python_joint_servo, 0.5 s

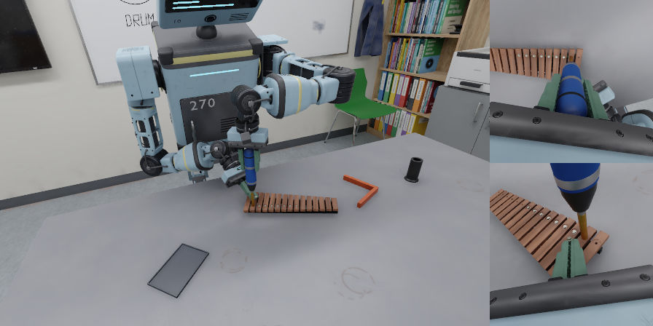R joints 18 7 -56 117 -32 -65 -141, 367 39 43, 76 28 -58, 34 -94 0, 2. L joints 104 19 -88 109 83 -92 56, 399 24 185, 0 1 -100, -57 -82 0, 34. Torso joints 449. Base. Camera 1058 -186 585, -84 25 -49, 32 95 -7
right.servo_j([0.306, 0.128, -0.979, 2.047, -0.555, -1.127, -2.467])
right.gripper.move(0.002)
left.servo_j([1.823, 0.326, -1.537, 1.911, 1.457, -1.607, 0.974])
left.gripper.move(0.034)
torso.move(0.449)
base.move(0.000, 0.000, 0.000)

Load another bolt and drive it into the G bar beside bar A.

right.servo_j([0.308, 0.128, -0.978, 2.040, -0.548, -1.129, -2.469])
right.gripper.move(0.000)
left.servo_j([1.816, 0.330, -1.541, 1.912, 1.449, -1.598, 0.971])
left.gripper.move(0.020)
